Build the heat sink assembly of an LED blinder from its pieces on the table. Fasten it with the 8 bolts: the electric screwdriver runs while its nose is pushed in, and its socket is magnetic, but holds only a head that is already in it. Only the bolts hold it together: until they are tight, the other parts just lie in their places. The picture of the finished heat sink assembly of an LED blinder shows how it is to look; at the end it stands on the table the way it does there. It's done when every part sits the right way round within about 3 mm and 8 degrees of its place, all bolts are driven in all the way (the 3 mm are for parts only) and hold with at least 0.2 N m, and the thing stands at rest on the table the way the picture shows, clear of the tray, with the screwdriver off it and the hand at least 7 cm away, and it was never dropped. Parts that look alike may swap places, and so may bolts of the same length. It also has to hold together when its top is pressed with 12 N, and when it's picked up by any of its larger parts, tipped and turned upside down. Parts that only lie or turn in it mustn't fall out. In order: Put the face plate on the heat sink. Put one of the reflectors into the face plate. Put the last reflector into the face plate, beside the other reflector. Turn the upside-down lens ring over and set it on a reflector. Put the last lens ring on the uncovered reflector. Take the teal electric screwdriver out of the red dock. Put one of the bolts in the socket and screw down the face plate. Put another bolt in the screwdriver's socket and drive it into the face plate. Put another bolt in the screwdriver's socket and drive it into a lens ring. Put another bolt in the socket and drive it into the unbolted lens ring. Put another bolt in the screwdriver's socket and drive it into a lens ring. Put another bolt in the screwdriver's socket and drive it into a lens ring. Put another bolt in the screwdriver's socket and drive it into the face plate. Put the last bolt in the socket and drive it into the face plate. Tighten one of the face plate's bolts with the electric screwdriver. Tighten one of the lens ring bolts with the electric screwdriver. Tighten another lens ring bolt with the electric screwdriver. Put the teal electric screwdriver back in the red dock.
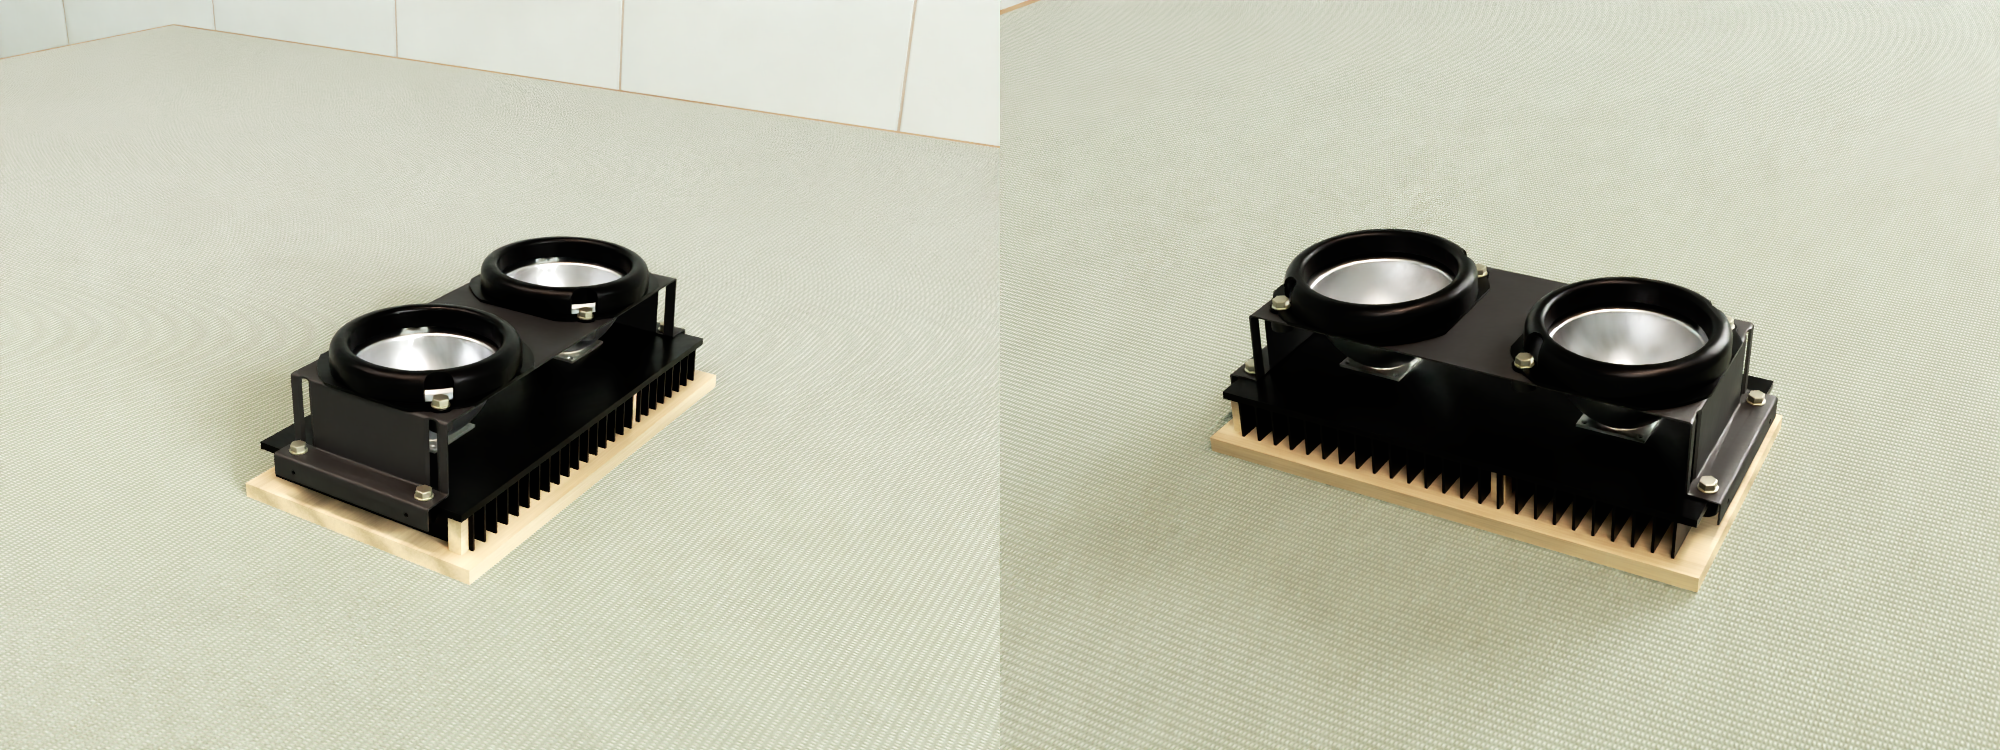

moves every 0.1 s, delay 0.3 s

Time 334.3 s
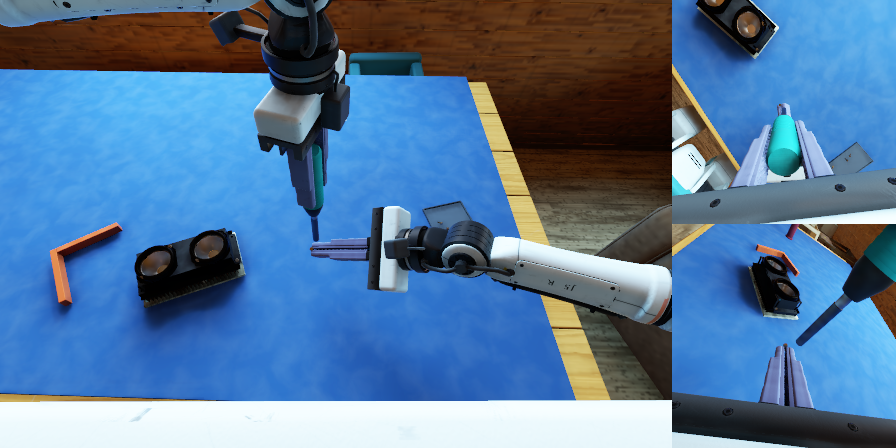C556 R486634322418549531515465593002e605579268 L488593327500600499534500594033e417521302 E500556

R499497500490506514500
R499497500492504512500
R500498501495503507500
R500499500
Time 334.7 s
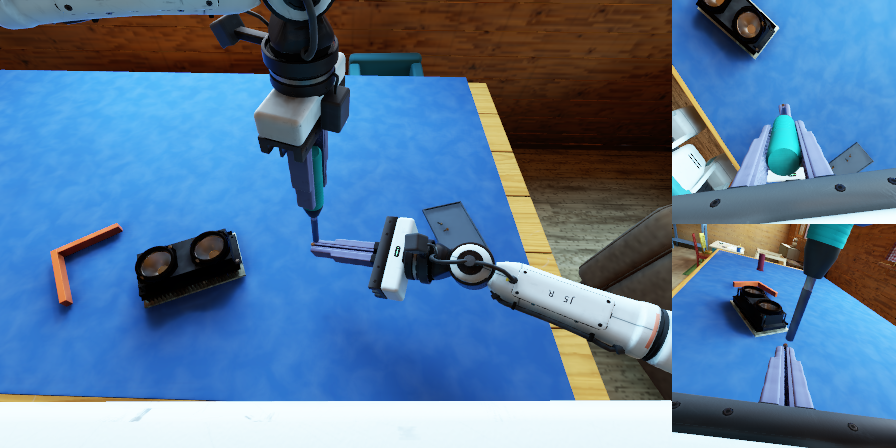C556 R486633323412533534533490594002e603587259 L488594326500600499534501594033e417521302 E500556

R499499500500500501500
hold
R500500499
hold
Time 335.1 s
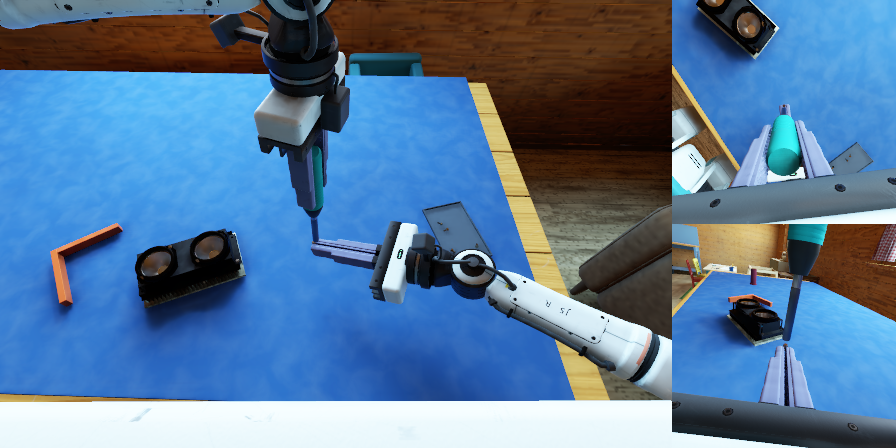C556 R486632323411527536537498593002e601593252 L488594326500600499534501594033e418521302 E500556

hold
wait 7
L499501501
L497503501
L497504502
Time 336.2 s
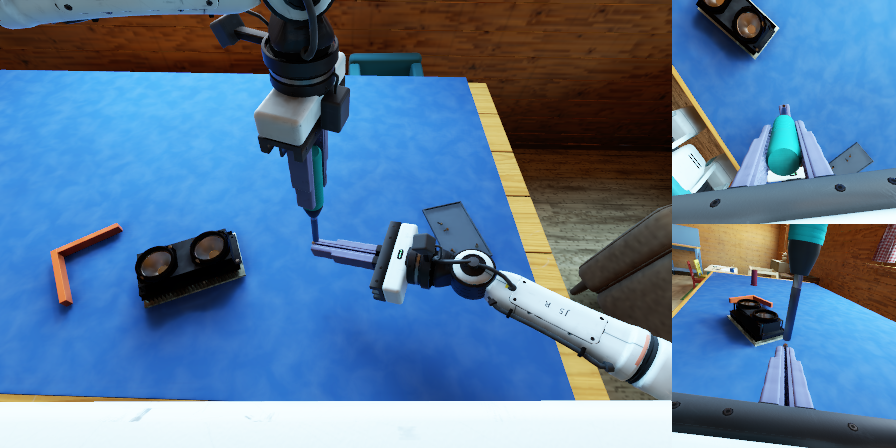C556 R486632323410526535536498593002e600593252 L488594326500600499534501594033e418521302 E500556

L498504501
L499503501
L500502500
L500502500
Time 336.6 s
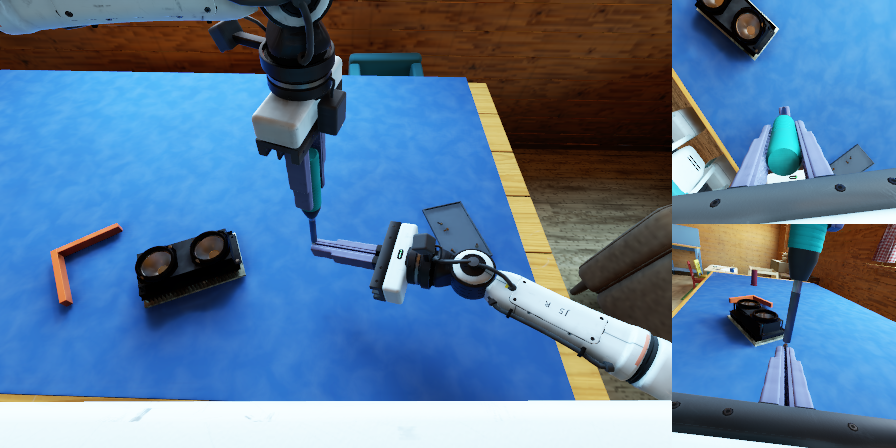C556 R486632323410527535536498593002e600593252 L488595327500600499534501594033e417522302 E500556

L500501500
L500500500500510500500
L500500500500526500500
L499500500500536500500
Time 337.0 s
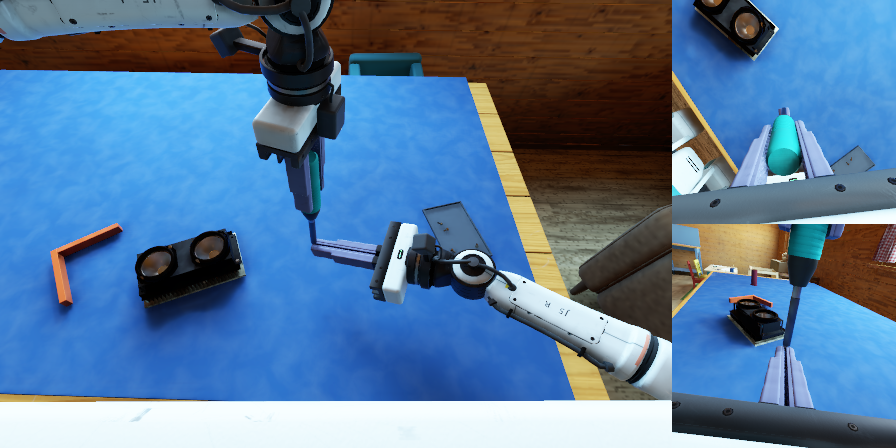C556 R486632323410527535536499593002e600593252 L487597327500600499534501594033e417522302 E500556

R500499500500500500500 L499500499500539500500
L500500499500539500500
L500500500500539500500
L500500500500539500500
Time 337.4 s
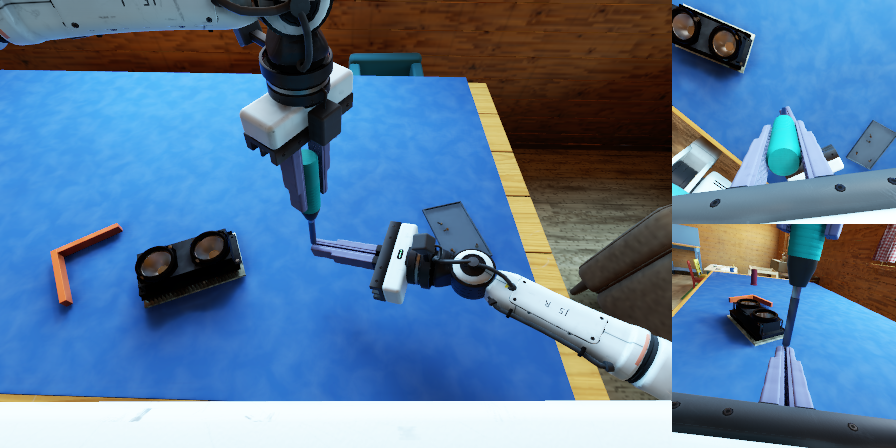C556 R486632323410527535536498593002e600593252 L488597327500600499568501573033e417524302 E500556

L499500500501539500500
L499500500501539500500
L500500500500539500500e500500500
L501500500500539500500
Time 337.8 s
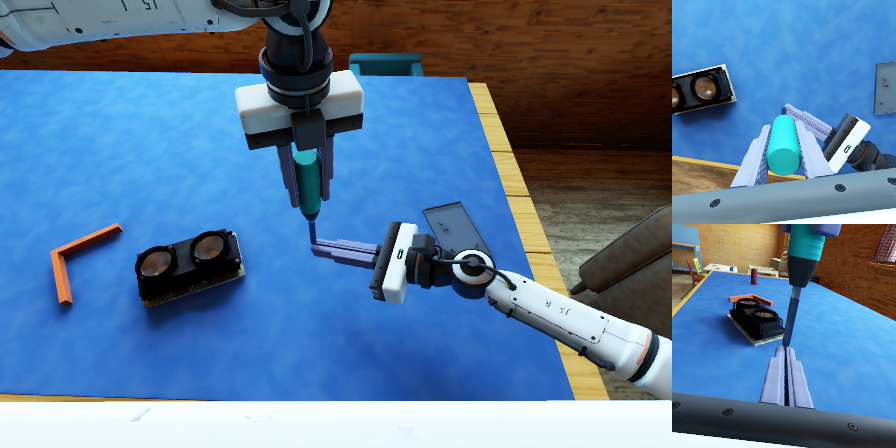C556 R486632323411527535536499593002e601593252 L489597326500600499599501514033e416525302 E500556

L501500500500539500500
L500500500500539500500
L500500500500539499500
L500500500500529499500
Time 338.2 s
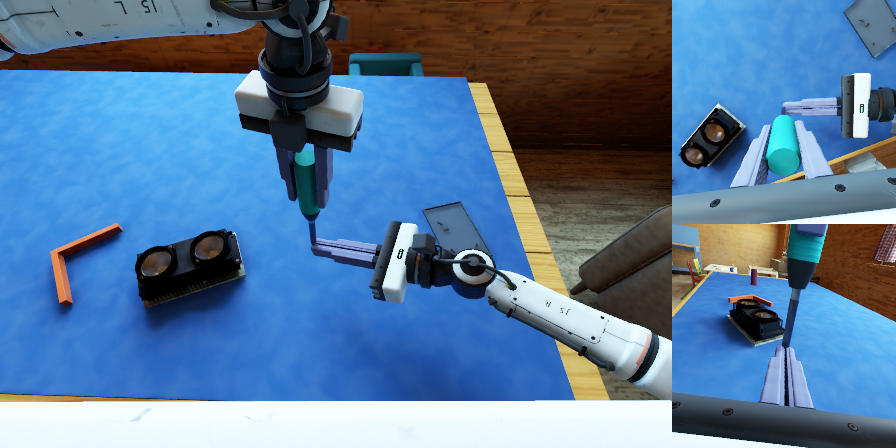C556 R486632323410527535536499593002e601593252 L489597325499600499593501463033e416526302 E500556

L500499500500513500500
hold
hold
L500500500500500499500
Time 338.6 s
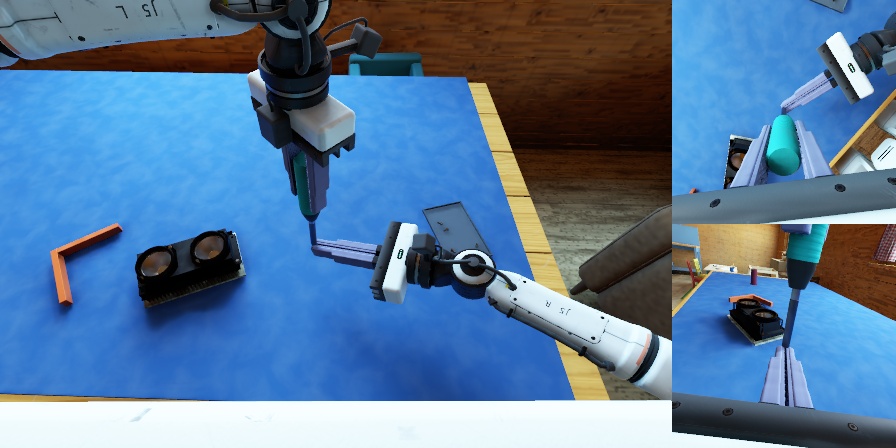C556 R486632323410527535536499593001e601593252 L489598324499600499565500424033e416527302 E500556

hold
hold
hold
hold
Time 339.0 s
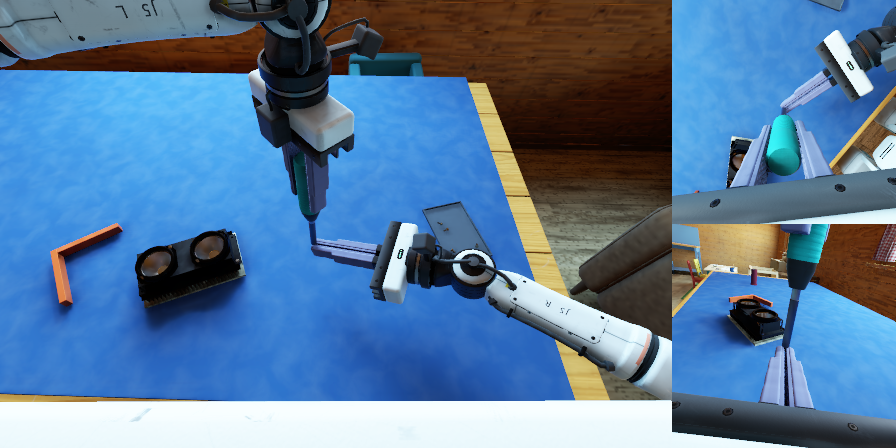C556 R486632323410527535536499593002e601593252 L489598324499600499565500424033e416527302 E500556

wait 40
R499500500500500500514
R499500500500500500508
hold
R500499500
hold
hold
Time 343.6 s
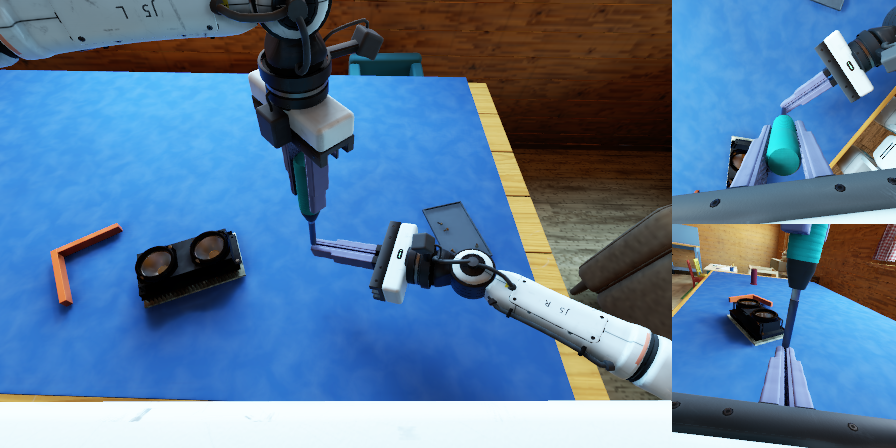C556 R485632323410527535536499593011e601593252 L489598324499600499565500424033e416527302 E500556

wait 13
R503499498 L500496499
R508497496 L500491499
R512496495 L500486500
R513496495 L500485500
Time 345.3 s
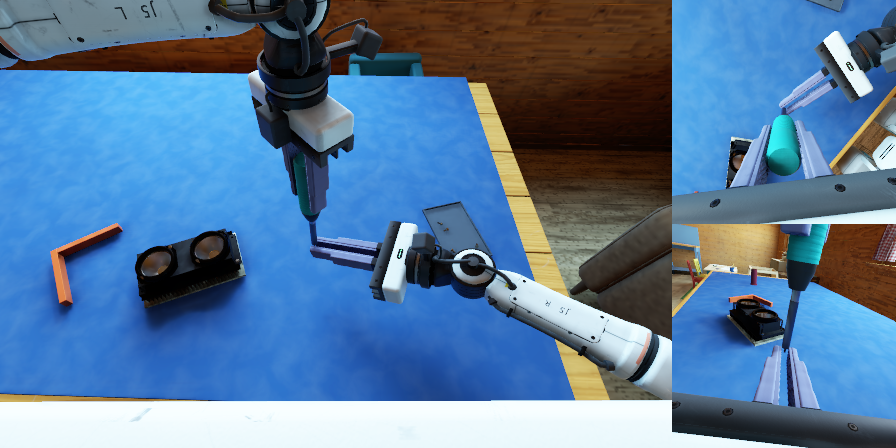C556 R486632323410527535536499593010e601593252 L489598324499600499565500424033e416527302 E500556

R513498498501499498500 L496489500
R513501501503498495500 L490496499500498500500
R518504504507496488500 L480499498500496500500
R528507507511494481500 L469500495500495500500
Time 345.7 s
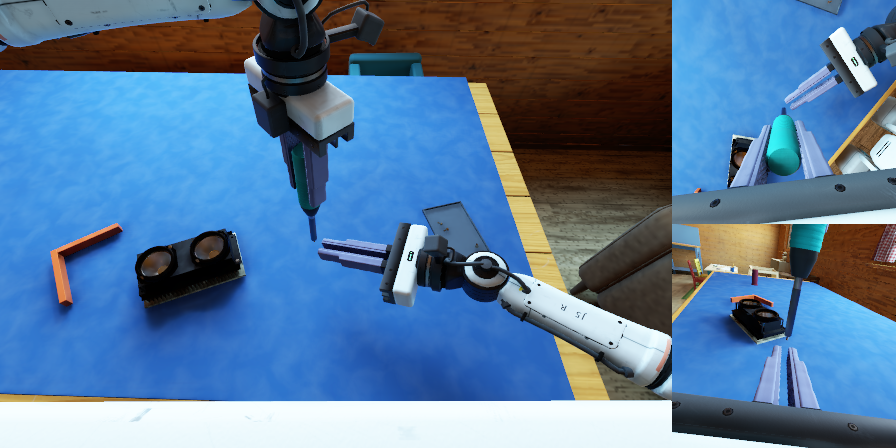C556 R490630321411527535536499593010e604591250 L489593324500600499565500424033e415525302 E500556

R538509510513490476500 L458500494500493500500
R545513511514487472500 L451502494499492501500
R549514512514484470500 L448503495499492501500e459500476
R551514511513482469500 L449503494500491501500
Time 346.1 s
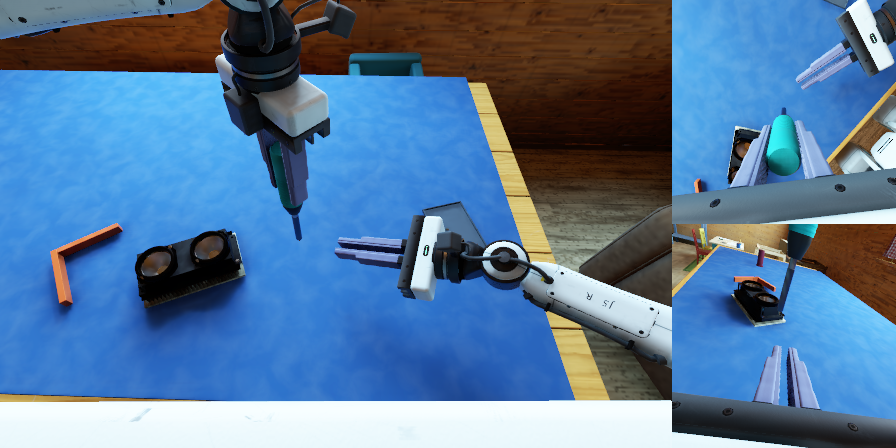C556 R499632323414539534529483594010e611582254 L481592323500600500568500427033e407525299 E500556

R552513510512480470500 L450502494500491500500
R552511509510478471500 L450502493499492500500
R552510510507476472500 L452503494499492501500
R551509512506475472500 L457503495500493501500
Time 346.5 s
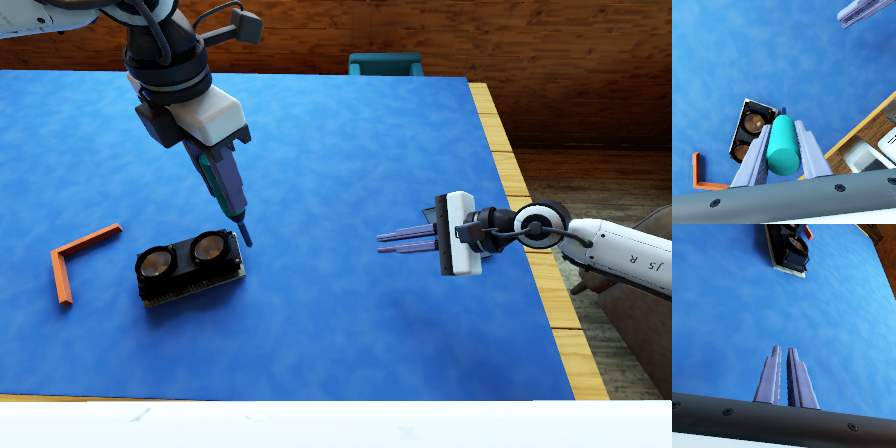C556 R521639327431568527494458590010e617569260 L459594321500600499577500437033e389526289 E500556

R551509513504473473500 L469505497500495501500
R552509512501472474500 L485508500
R550509510498473476500 L497508502500499500500
R545507509497476479500 L501504502
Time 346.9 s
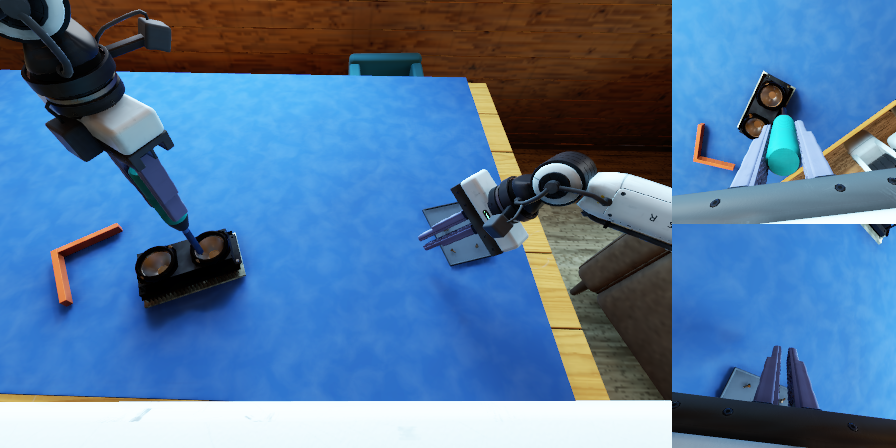C556 R545644332458589517445460574010e617562266 L438595319500600499584500446033e375529275 E500556

R535505506497480483500
R523504503497486489500
R513503502498493494500
R505501501500497497500
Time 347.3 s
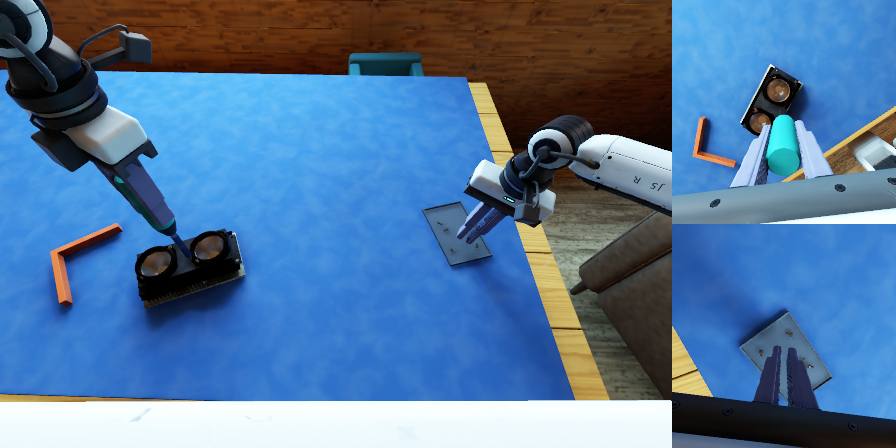C556 R568647337488599504411487545010e613559274 L434598319500600499586500448033e373530273 E500556

hold
hold
hold
hold
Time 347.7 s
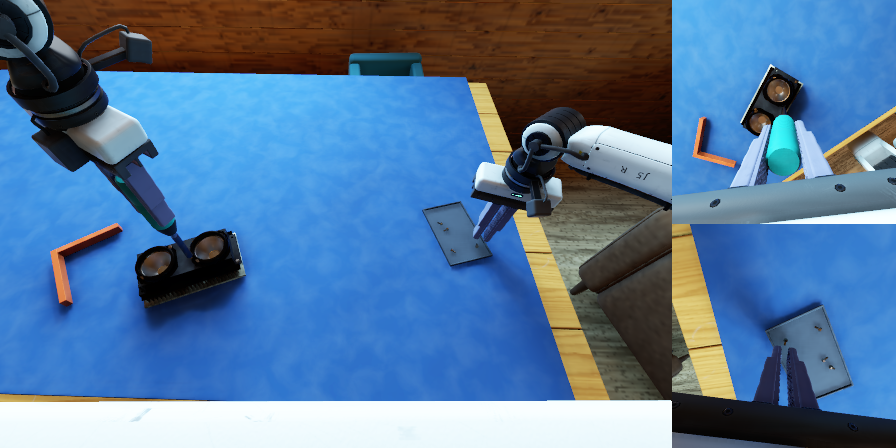C556 R575647338498600501405498532010e610558277 L434598319500600499586500448033e373530273 E500556

hold
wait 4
L499503500
L499508501
L498513500
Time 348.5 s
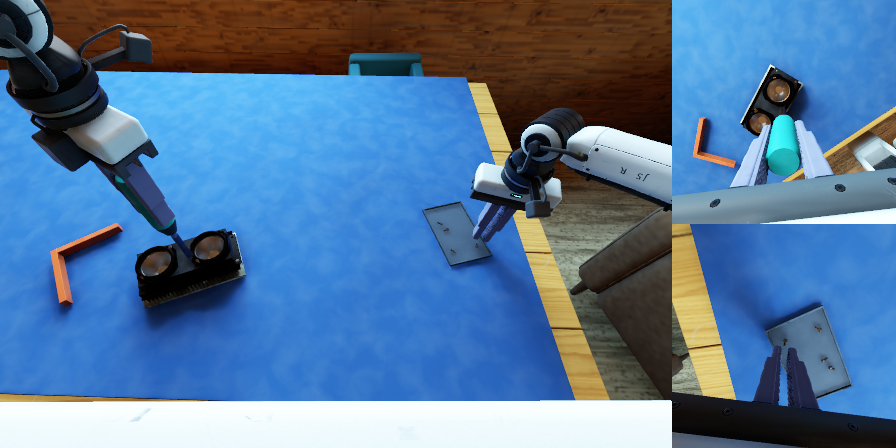C556 R575647338499600501405498532010e610558277 L434598319500600499586500448033e373530273 E500556

L498516500
L498513500e500501500
L499507500
L500503501
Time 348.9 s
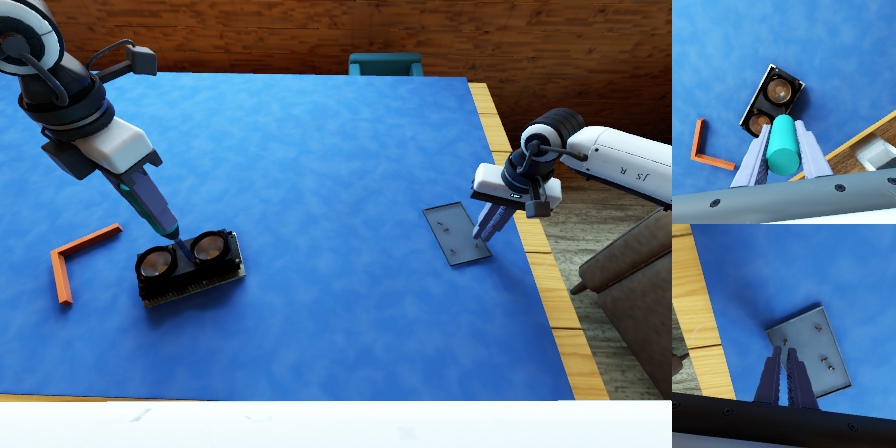C556 R575647338499600501405498532010e610558277 L434603319500600499586500448033e373532273 E500556

L500503501
hold
hold
hold
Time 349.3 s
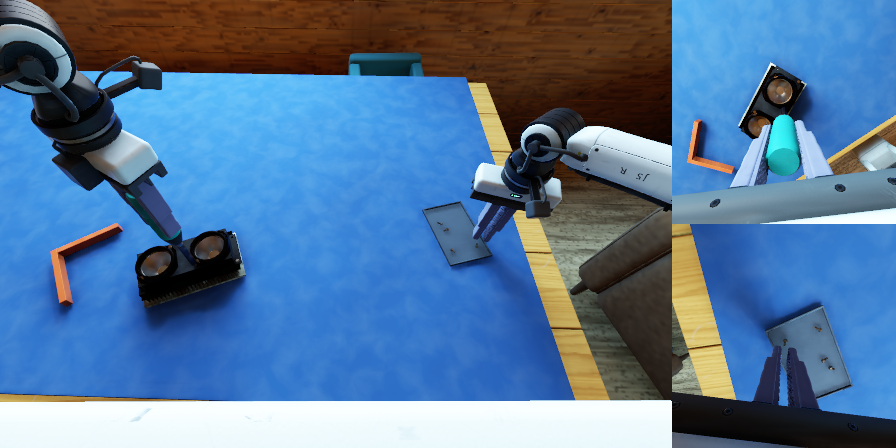C556 R575647338499600501405498532010e610558277 L433607320500600499586500448033e373532273 E500556

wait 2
L501500500
L501499499
L501498499
L501498501
R500500500 L502499502
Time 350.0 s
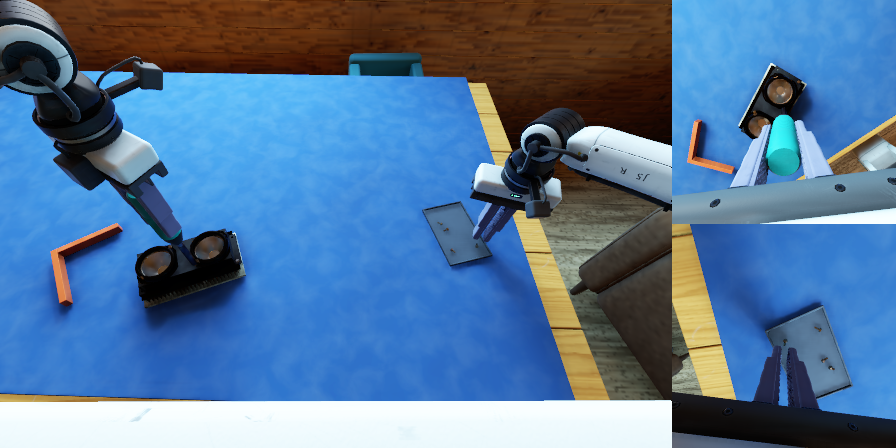C556 R575647338499600501405498532010e610558277 L433607320499600499586500448033e373532273 E500556

hold
L501500501
hold
L499499501
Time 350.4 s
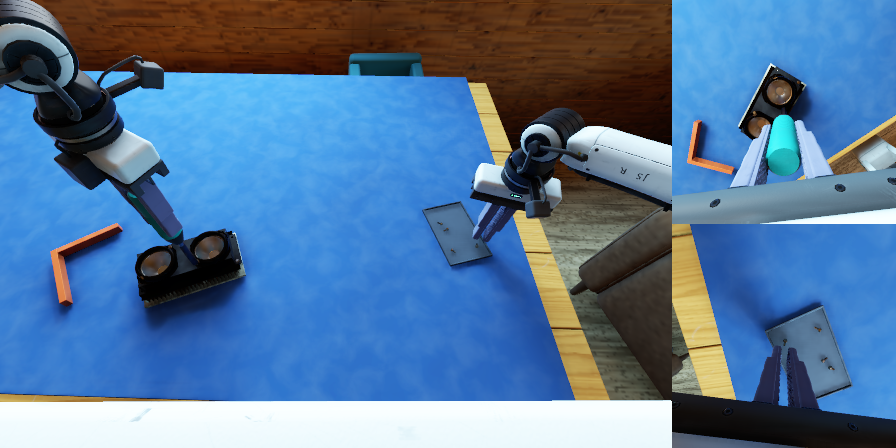C556 R575647338499600501405498532010e610558277 L434607320500600499586500448033e373532273 E500556

L498499500
hold
L500500498
L501500498
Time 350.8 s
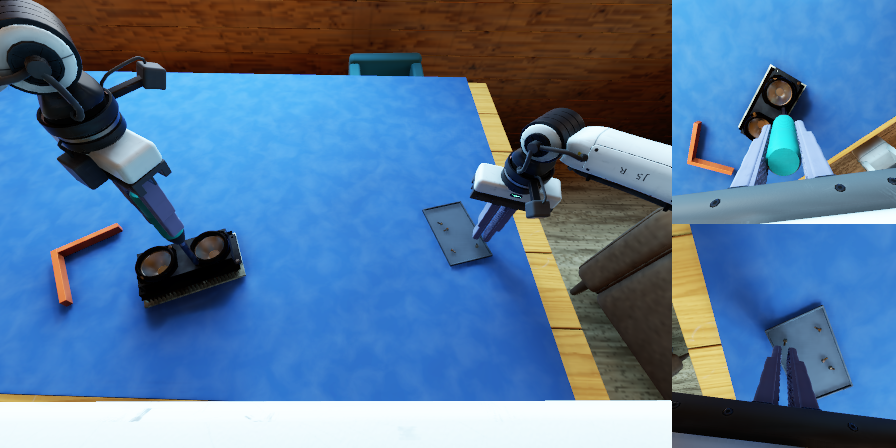C556 R575647338499600501405498532010e610558277 L434607320500600499586500448033e373532273 E500556

L502499499
hold
L500500501
hold
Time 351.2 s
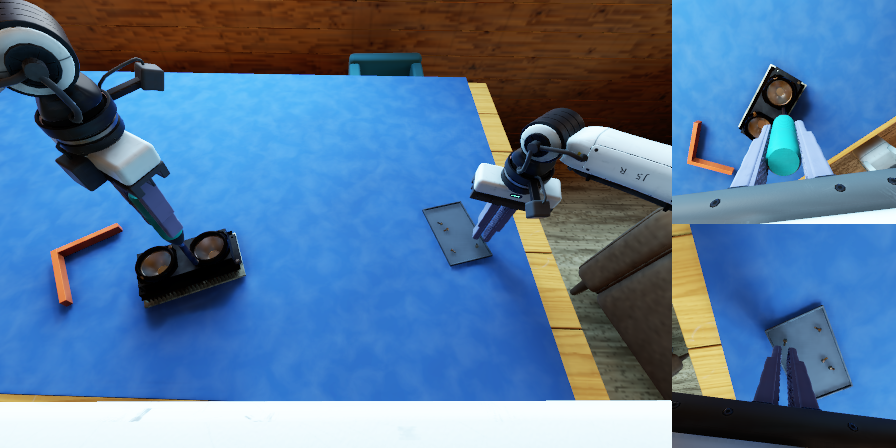C556 R575647338499600501405498532010e610558277 L434607320500600499586500448033e373532273 E500556

L500501501
L500501501
L499500500
L500500499
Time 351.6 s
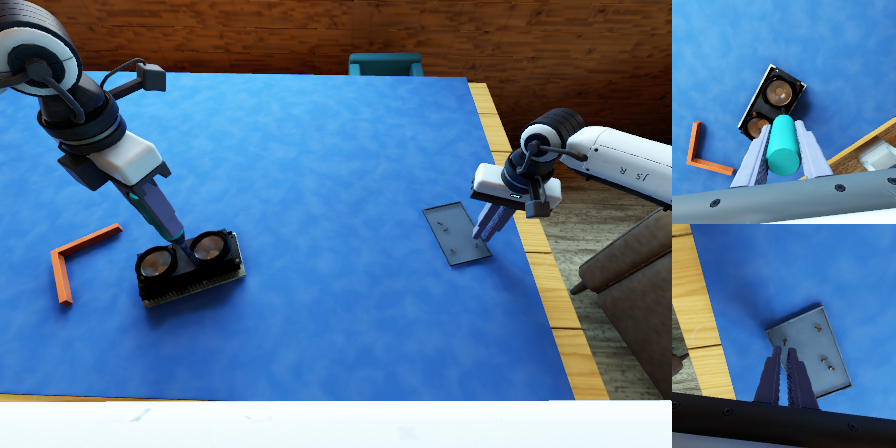C556 R575647338499600501405498532010e610558277 L434607320500600499586500448033e373533273 E500556

L501500499
hold
L501500501
hold
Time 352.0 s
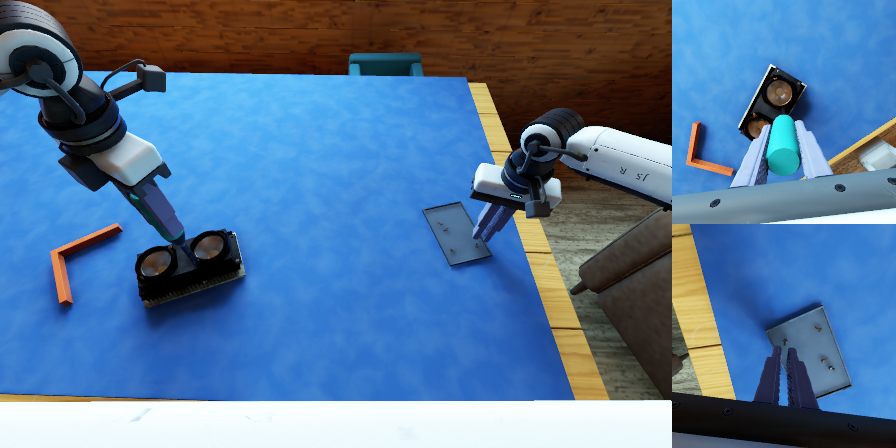C556 R575647338499600501405498532010e610558277 L434608320500600499586500448033e373533273 E500556

L500500501
L499500501
hold
L499500500
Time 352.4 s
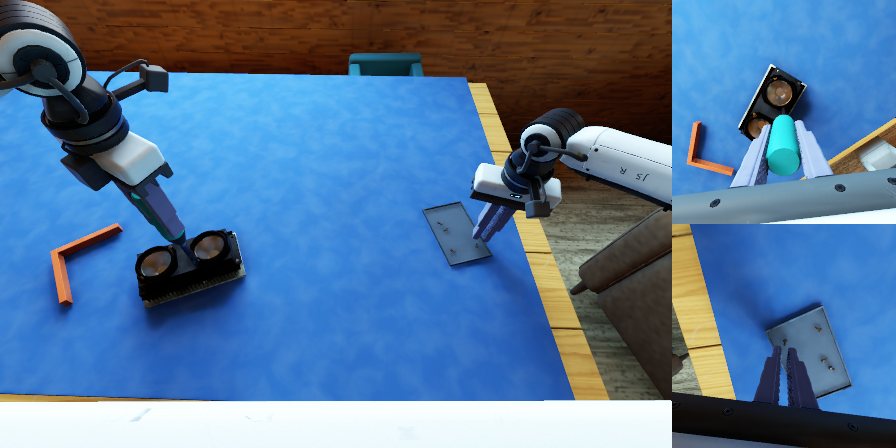C556 R575647338499600501405498532010e610558277 L434608320499600499586500448033e374533274 E500556

hold
L500500500
L501500500
hold
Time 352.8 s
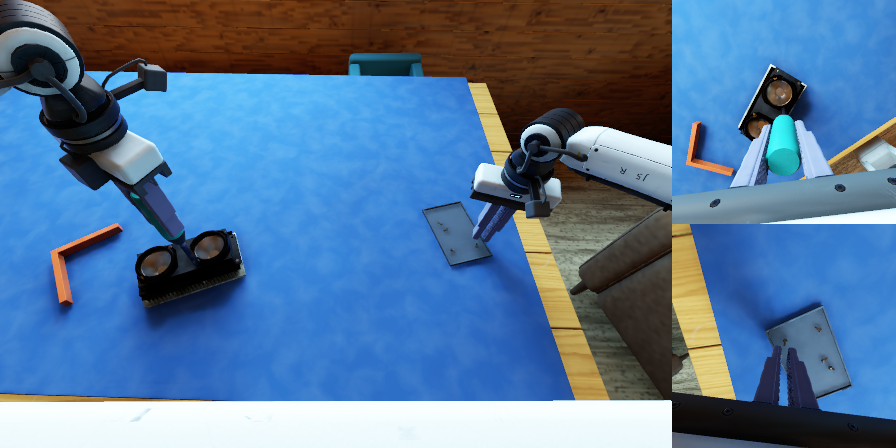C556 R575647338499600501405498532010e610558277 L434608320500600499586499448033e373533274 E500556

hold
L500500500
hold
hold
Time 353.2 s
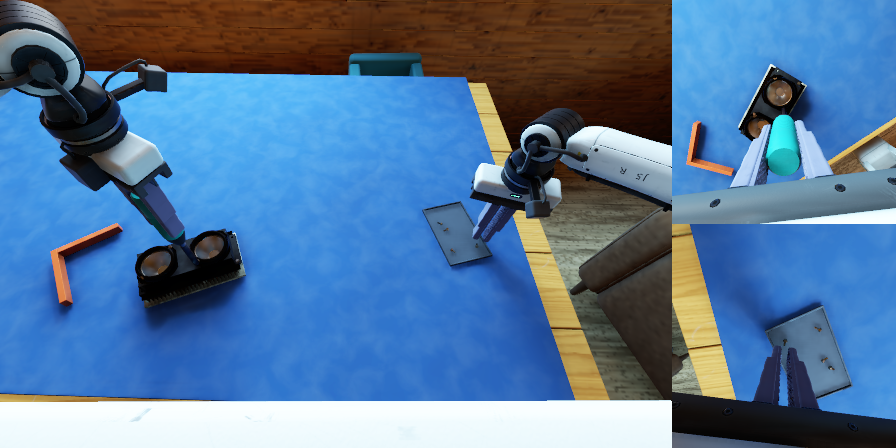C556 R575647338499600501405498532010e610558277 L434608320499600499586500448033e373533274 E500556

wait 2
R499502497500501500500 L500501500
R497504492499502500500 L500503500
R497508490499502500500 L500505499
R497511490 L500506499
R498511493500501500500 L499506499
R499508497
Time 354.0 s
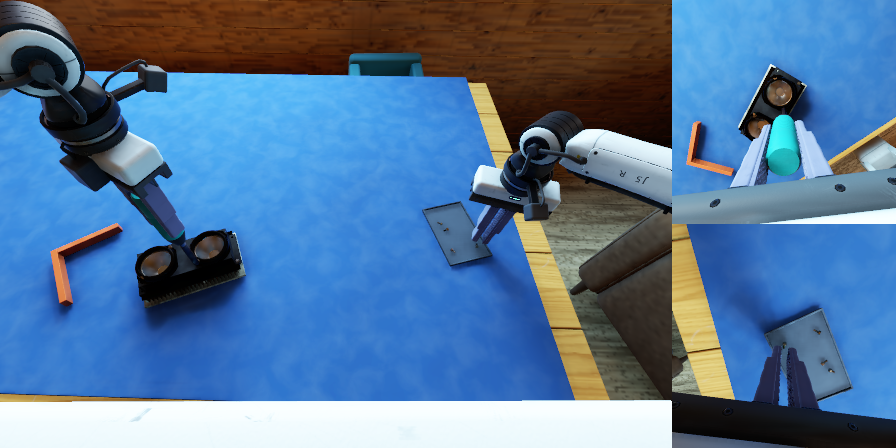C556 R574648337499600500406499533010e611559277 L434608320499600499586500448033e373533274 E500556

R499504500 L499505499
L499505498
R500500501
hold
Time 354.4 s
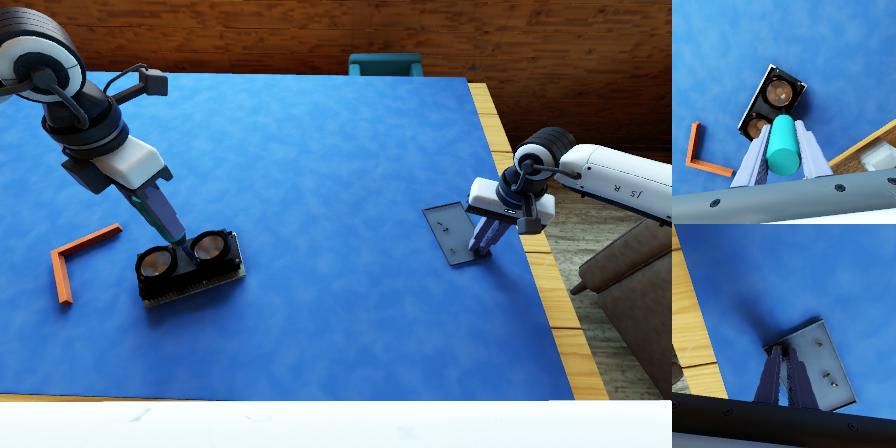C556 R573653334499600500406499535010e611560276 L434609320500600499586500448033e373533274 E500556

L499505499
hold
R500500500
hold
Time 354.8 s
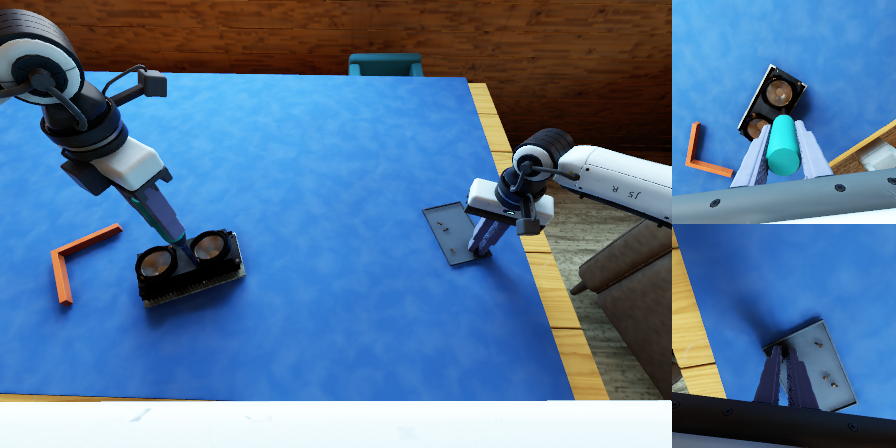C556 R573653334499600500406499535010e611560276 L434609320500600500586500448033e373533273 E500556

L499505499
hold
L499503499
L499501500
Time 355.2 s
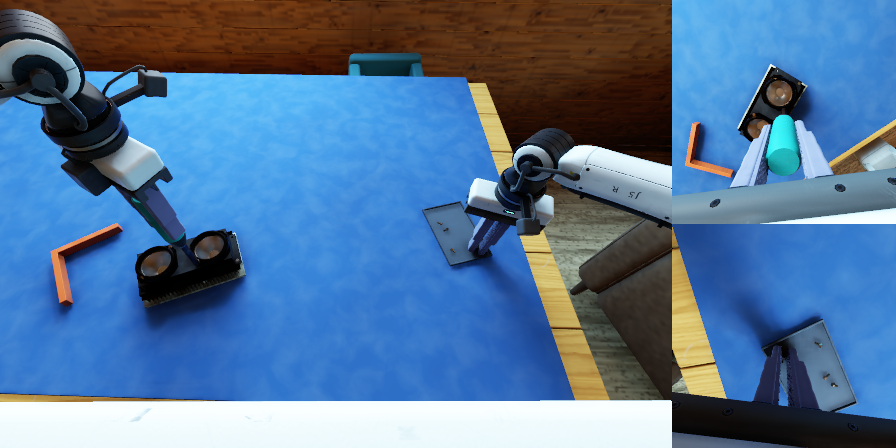C556 R573653334499600500406499535010e611560276 L434609320500600500586500448033e373533273 E500556

L500499501
L500499501
L500499501
hold
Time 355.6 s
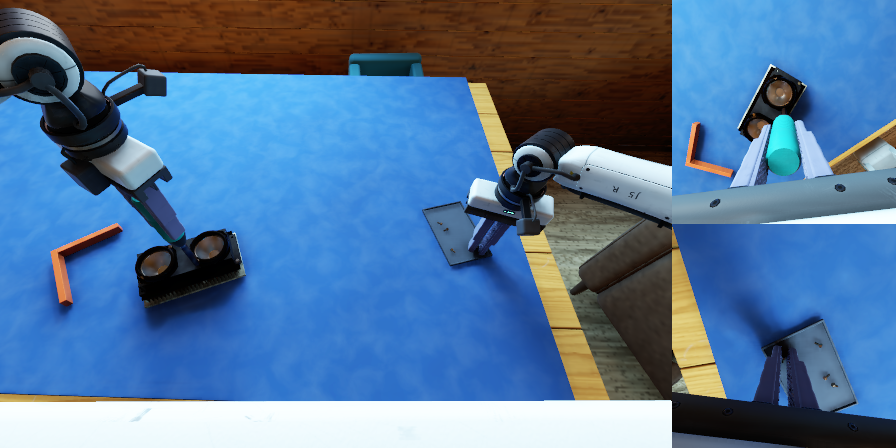C556 R573653334499600500406499535010e611560276 L434609320500600500586500448033e373533273 E500556

hold
hold
hold
R500500500500500500497
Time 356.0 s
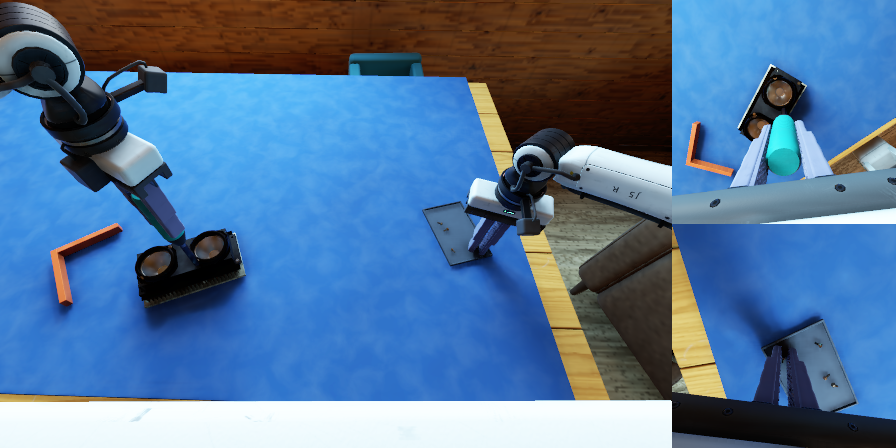C556 R573653334499600500406499535010e611560275 L434608320500600499586499448033e373533274 E500556

hold
hold
hold
hold
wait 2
